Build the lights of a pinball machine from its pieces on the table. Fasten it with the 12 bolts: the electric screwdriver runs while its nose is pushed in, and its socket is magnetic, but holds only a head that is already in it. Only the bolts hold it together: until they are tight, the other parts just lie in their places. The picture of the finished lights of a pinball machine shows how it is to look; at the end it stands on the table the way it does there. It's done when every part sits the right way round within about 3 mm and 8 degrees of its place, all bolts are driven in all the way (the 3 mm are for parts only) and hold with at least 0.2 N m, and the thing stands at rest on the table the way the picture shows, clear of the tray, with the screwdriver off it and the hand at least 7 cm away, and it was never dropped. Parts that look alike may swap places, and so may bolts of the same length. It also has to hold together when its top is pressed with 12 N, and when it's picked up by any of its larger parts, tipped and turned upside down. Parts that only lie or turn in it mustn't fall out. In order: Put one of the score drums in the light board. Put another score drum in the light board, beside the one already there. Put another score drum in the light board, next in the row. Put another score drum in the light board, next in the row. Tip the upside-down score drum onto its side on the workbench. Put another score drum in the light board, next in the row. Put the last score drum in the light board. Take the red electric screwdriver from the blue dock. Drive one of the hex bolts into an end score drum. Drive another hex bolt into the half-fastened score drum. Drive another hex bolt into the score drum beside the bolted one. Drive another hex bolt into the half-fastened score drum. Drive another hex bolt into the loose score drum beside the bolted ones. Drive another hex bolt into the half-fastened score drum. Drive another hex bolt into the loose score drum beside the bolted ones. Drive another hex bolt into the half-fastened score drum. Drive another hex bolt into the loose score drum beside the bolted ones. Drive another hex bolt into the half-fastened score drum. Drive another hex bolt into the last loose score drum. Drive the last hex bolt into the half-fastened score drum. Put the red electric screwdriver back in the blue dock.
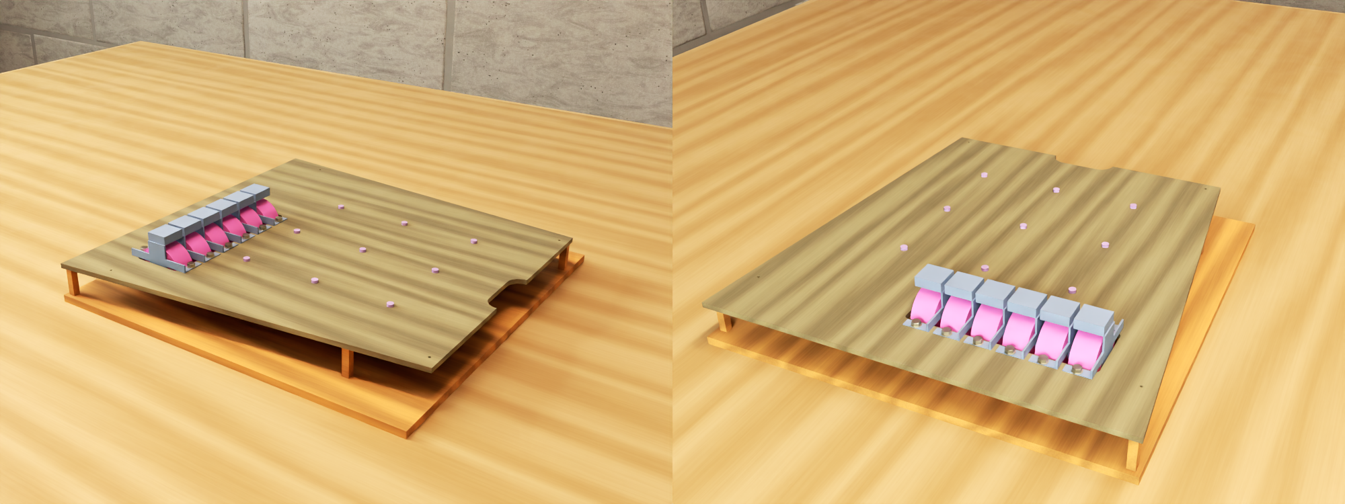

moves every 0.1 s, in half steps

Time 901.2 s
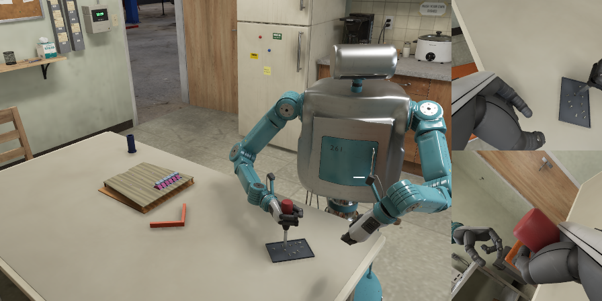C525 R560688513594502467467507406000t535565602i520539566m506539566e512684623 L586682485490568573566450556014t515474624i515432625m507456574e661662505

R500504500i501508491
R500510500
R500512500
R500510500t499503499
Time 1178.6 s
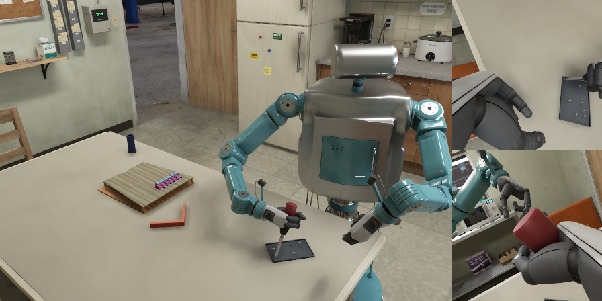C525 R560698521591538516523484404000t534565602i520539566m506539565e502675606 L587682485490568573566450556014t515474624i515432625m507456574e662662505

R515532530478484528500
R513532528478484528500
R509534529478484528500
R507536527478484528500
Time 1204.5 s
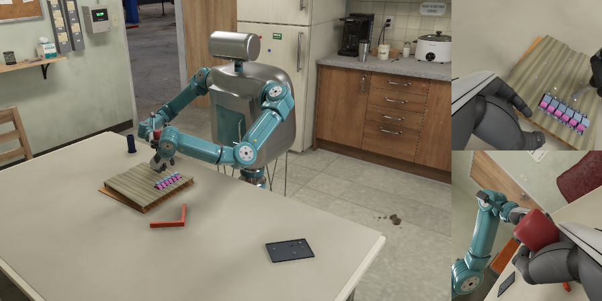C525 R438669625594502466466506406000t535565602i520539566m506539565e417673734 L435682597528568568585450515014t515474624i515432625m507456574e510662577

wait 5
Rt499502498
hold
hold
Rm500508492
hold
hold
hold
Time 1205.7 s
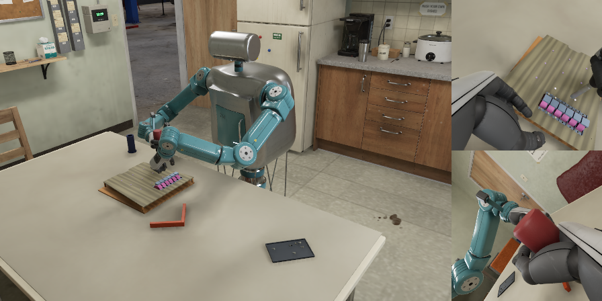C525 R438669625594502466466506406000t535565602i520539566m505539565e417673734 L435682597528568568585450515014t515474624i515432625m507456574e510662577

hold
Rt500501500
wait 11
Rt499502498
hold
hold
hold
hold
hold
Rt499501500
hold
hold
hold
hold
hold
hold
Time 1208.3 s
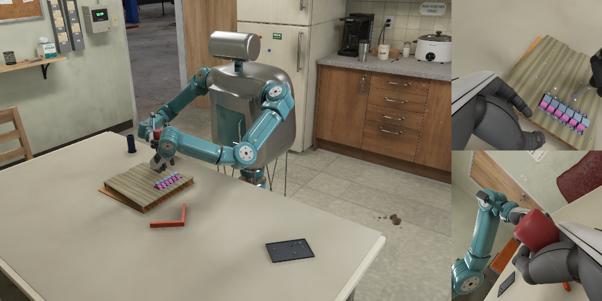C525 R438669625594502466466506406000t534565602i520539566m505539565e417673734 L435682597528568568585450515014t515474624i515432625m507456574e510662577

hold
hold
hold
hold
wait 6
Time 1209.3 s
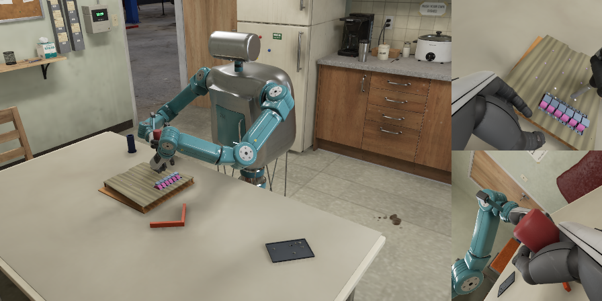C525 R438669625594502466466506406000t534565602i520539566m505539565e417673734 L435682597528568568585450515014t515474624i515432625m507456574e510662577

hold
hold
hold
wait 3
R500506500
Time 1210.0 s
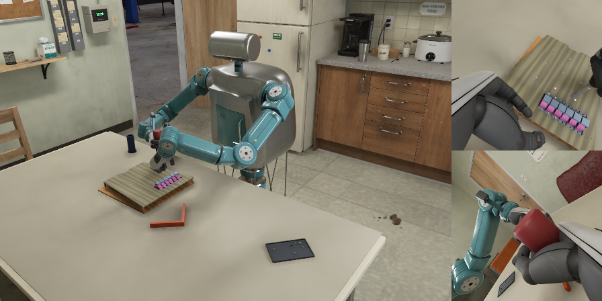C525 R438669625594502466466506406000t534565602i520539566m505539565e417673734 L435682597528568568585450515014t515474624i515432625m507456574e510662577

R498524498
R495540497t500502499
R498546498502498500500
R498542500
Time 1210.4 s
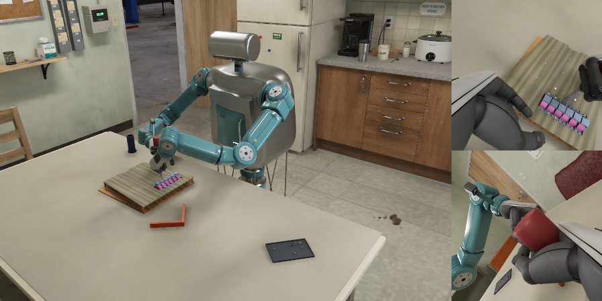C525 R437677625594502467467507406000t535565602i520539566m505539565e419677733 L435682597528568568585450515014t515474624i515432625m507456574e510662577

R500528500
R500514500
R500508500
R500506500
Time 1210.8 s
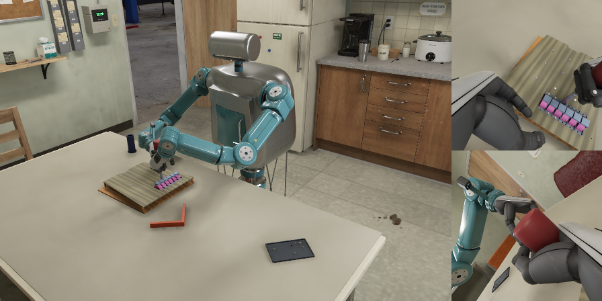C525 R437681625594502467467507406000t535565602i520539566m505539565e421678732 L435682597528568568585450515014t515474624i515432625m507456574e510662577

Rt499502498
hold
hold
Rm499508492
hold
hold
hold
Rt499501500m500508492
hold
Rm501508492
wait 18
Rt500502499
hold
hold
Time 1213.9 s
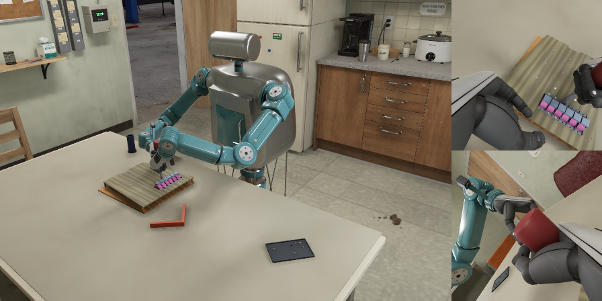C525 R437681625594502467467508406000t535565602i520539566m505539565e421678732 L435682597528568568585450515014t515474624i515432625m507456574e510662577

hold
hold
Rt499502498
hold
hold
hold
hold
hold
hold
Rt499501500
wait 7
R498502502
R498504502
R498504502
hold
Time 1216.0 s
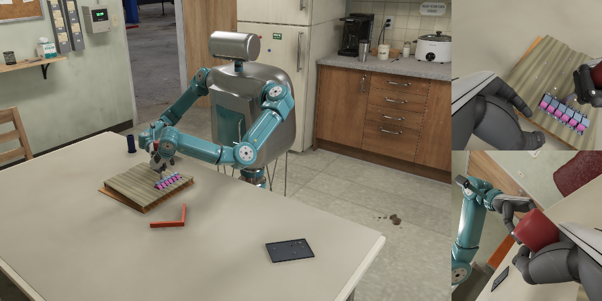C525 R437682625594502467467508406000t535565602i520539566m505539565e421679732 L435682597528568568585450515014t515474624i515432625m507456574e510662577

R500500500
R500502500
hold
R500502500
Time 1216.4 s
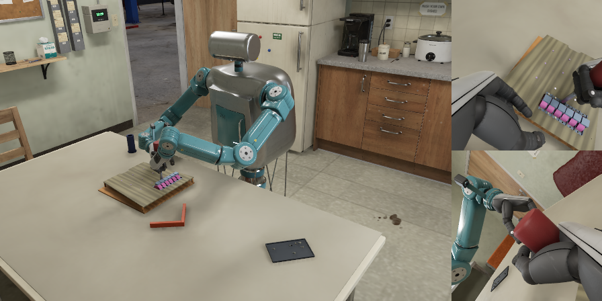C525 R437682625594502467467507406000t535565602i520539566m505539565e422679732 L435682597528568568585450515014t515474624i515432625m507456574e510662577

hold
R500502500
hold
hold
hold
hold
Rt499502499
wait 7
Rt500502498
hold
hold
hold
Rt499501499
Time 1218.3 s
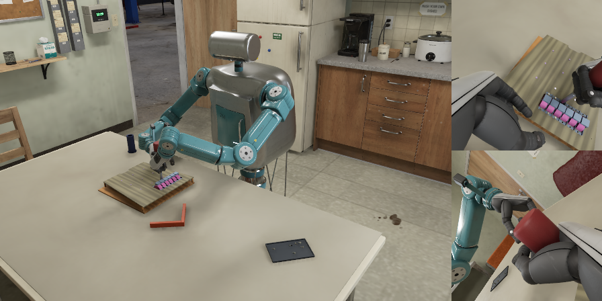C525 R437683625594502467467508406000t535565601i520539566m505539565e422679732 L435682597528568568585450515014t515474624i515432625m507456574e510662577

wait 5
Rt500501500m499508492
hold
hold
Ri501509491
hold
Rt499502499m501508492
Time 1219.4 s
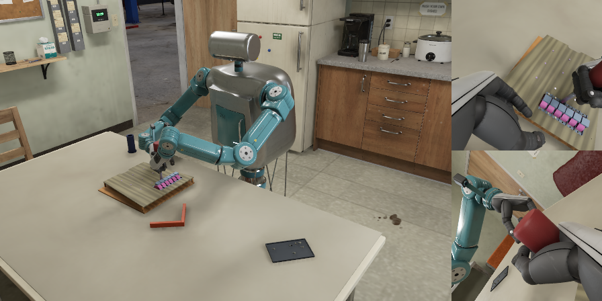C525 R437683625594502467467508406000t535565602i520539566m505539565e422679732 L435682597528568568585450515014t515474624i515432625m507456574e510662577

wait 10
R500500500
hold
R500502500
hold
hold
R500500500
hold
hold
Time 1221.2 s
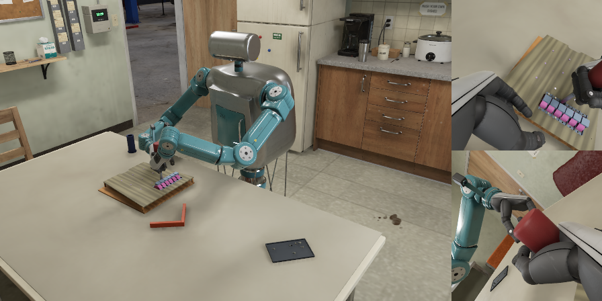C525 R437683625594502467467508406000t535565602i520539566m505539565e422679732 L435682597528568568585450515014t515474624i515432625m507456574e510662577

hold
hold
hold
hold
hold
hold
hold
hold
hold
R500502500
hold
hold
hold
hold
hold
Ri502509491
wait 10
Ri501509492
Rm499508492
hold
hold
R498500500
hold
hold
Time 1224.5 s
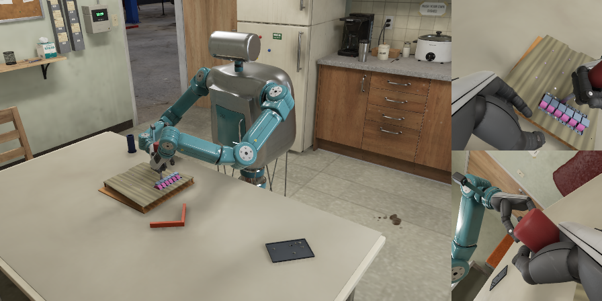C525 R437683625594503467467508406000t535565602i520539566m505539565e422679732 L435682597528568568585450515014t515474624i515432625m507456574e510662577

Rm500508492
Ri501508491
R500502500
R502502500m501508492
hold
R502504502
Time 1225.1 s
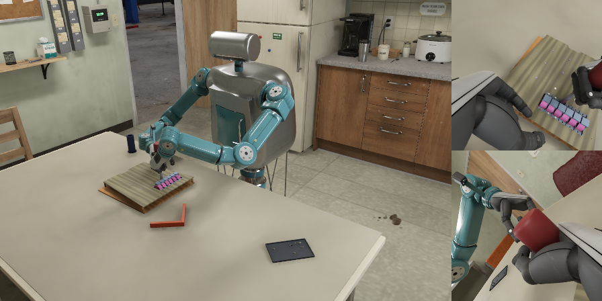C525 R437683625594503467467507406000t535565602i520539566m506539565e422679732 L435682597528568568585450515014t515474624i515432625m507456574e510662577

R502506502
hold
hold
R500504500
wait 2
R500504500
Rm499508492
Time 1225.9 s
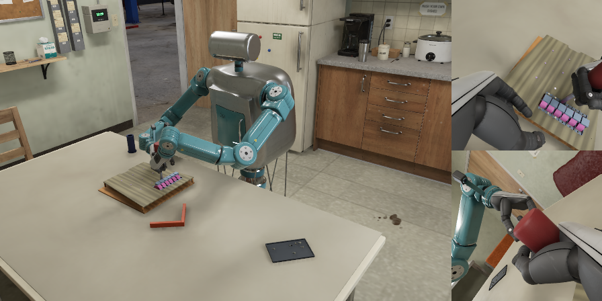C525 R437684625594503467467507406000t535565602i520539566m506539565e422679732 L435682597528568568585450515014t515474624i515432625m507456574e510662577

R500506500i500509491
hold
R500506500
R500506500t499502498
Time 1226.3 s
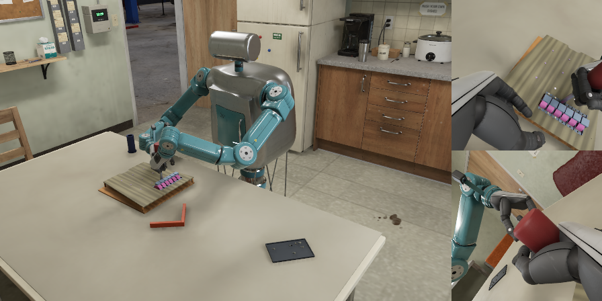C525 R437684625594503467467507406000t534565602i520539566m505539565e422679732 L435681597528568568585450515014t515474624i515432625m507456574e510662577

hold
R500506500i501508491
Rm501508492
R500506500i502508491
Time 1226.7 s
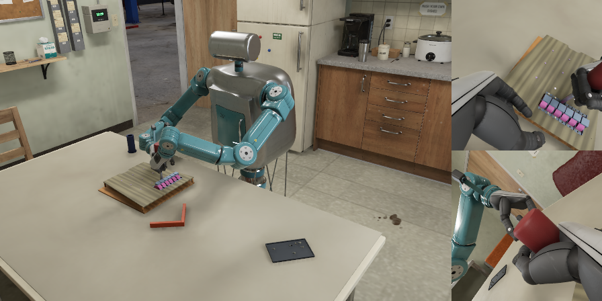C525 R437684625594504467467507406000t534566601i520539566m505539565e422679732 L435681597528568568585450515014t515474624i515432625m507456574e510662577

Rt500501500
R500506500
hold
R500506500
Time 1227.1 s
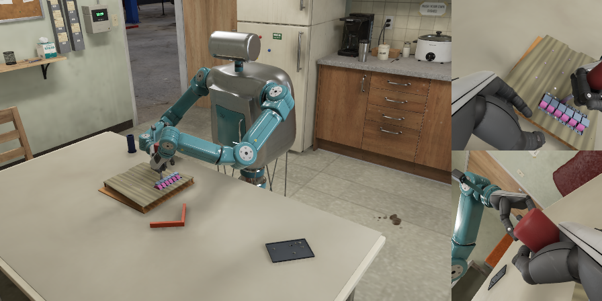C525 R437685625594504467467507406000t535565602i520539566m506539565e422679732 L435681597528568568585450515014t515474624i515432625m507456574e510662577

hold
hold
R500506500
Rm499508492
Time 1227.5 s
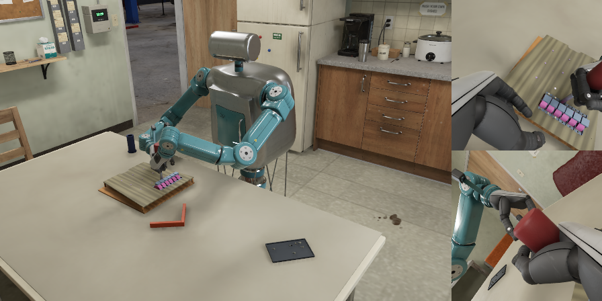C525 R437685625594504467467507406000t535565602i520539566m506539565e422679732 L435681597528568568585450515014t515474624i515432625m507456574e510662577

hold
R500506500t499500500
hold
hold
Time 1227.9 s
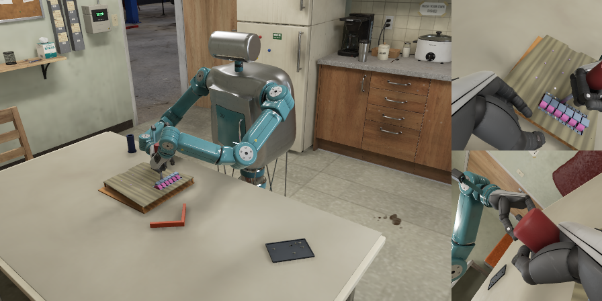C525 R437685625594504467467507406000t535565602i520539566m505539565e422679732 L435681597528568568585450515014t515474624i515432625m507456574e510662577

hold
Rt500501500
hold
Ri500509491m500508492
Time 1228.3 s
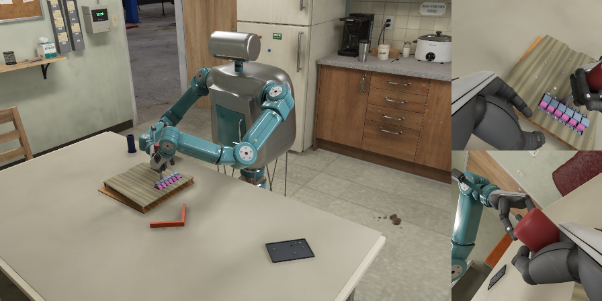C525 R437685625594504467467507406000t535565603i520539566m505539565e422679732 L435681597528568568585450515014t515474624i515432625m507456574e510662577

hold
hold
hold
hold
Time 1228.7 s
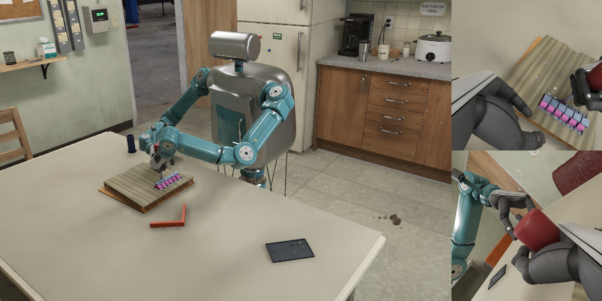C525 R437685625594504467467507406000t535565603i520538566m505538565e422679732 L435681597528568568585450515014t515474624i515432625m507456574e510662577

R500506500498502498500
Ri501509492m501508492
hold
hold
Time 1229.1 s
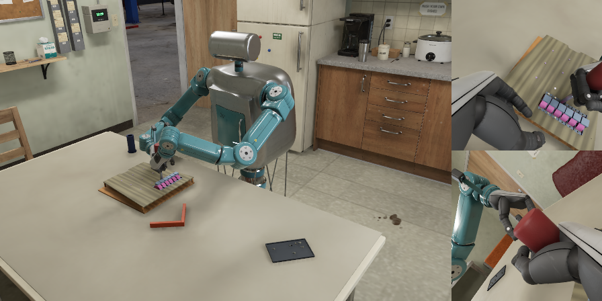C525 R437685625594504466466507406000t535565603i520539566m506539565e423680732 L435681597528568568585450515014t515474624i515432625m507456574e510662577

Ri502509491
hold
Rm500508493
hold
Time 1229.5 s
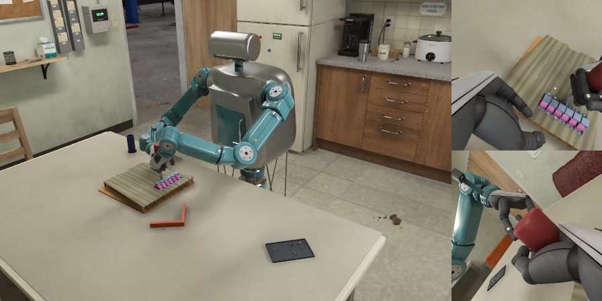C525 R437685625594504466466506406000t535565603i521539566m506539565e423680732 L435681597528568568585450515014t515474624i515432625m507456574e510662577

hold
hold
hold
Rm499508493
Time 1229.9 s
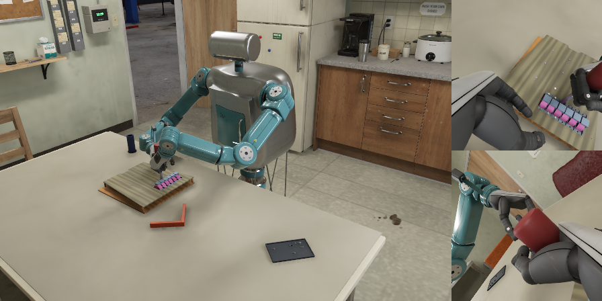C525 R437685625594504466466506406000t535565603i521539566m506539565e423680732 L435681597528568568585450515014t515474624i515432625m507456574e510662577

hold
Ri501509492
hold
hold
hold
hold
hold
Ri500509491m500508492
hold
hold
hold
hold
hold
Ri501509491
hold
hold
Ri502509491
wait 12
Ri501509491
hold
hold
hold
hold
hold
hold
Rm501508492
hold
Ri500509491
hold
Rm500508492
hold
hold
Rm499508492
Ri501508491
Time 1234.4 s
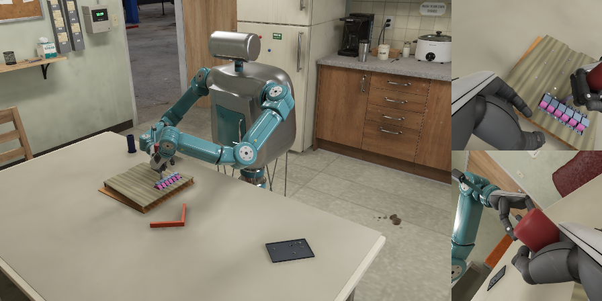C525 R437685625594504466466507406000t535565603i520539566m505539565e423680732 L435681597528568568585450515014t515474624i515432625m507456574e510662577

hold
hold
hold
hold
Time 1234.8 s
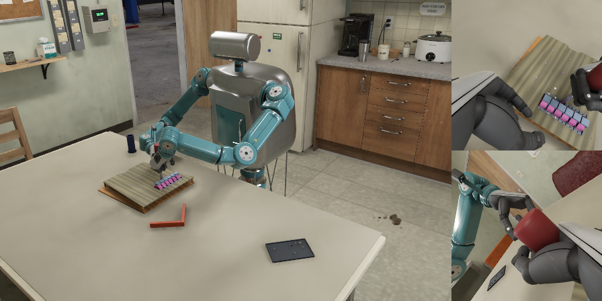C525 R437685625594504466466507406000t535565603i520539566m505539565e423680732 L435681597528568568585450515014t515474624i515432625m507456574e510662577

R500504500i502509491
R500496500
R500486500
R502462500
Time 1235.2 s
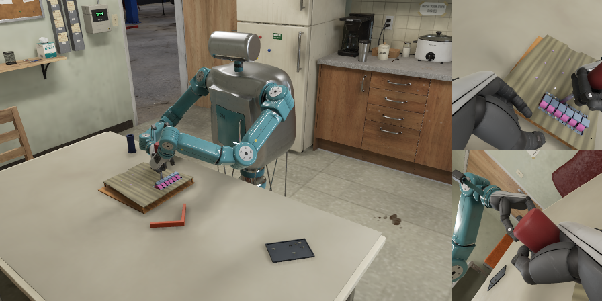C525 R437684625594503466466507406000t535565603i520539566m505539565e422679733 L435682597528568568585450515014t515474624i515432625m507456574e510662577

R504430497e474474504
R510430521500488500500m501508493
R516450556500474500500
R517470578500466500500
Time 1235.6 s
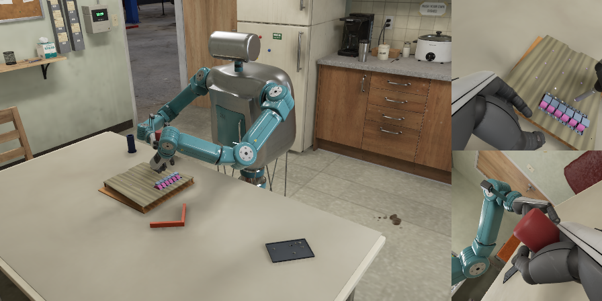C525 R440671633597502478478507403000t535565603i520539566m506539565e418674736 L435681597528568568585450515014t515474624i515432625m507456574e510662577

R519484588500464502500
R518490582498466502500
R516492570498470500500i501509491
R510494545500478500500
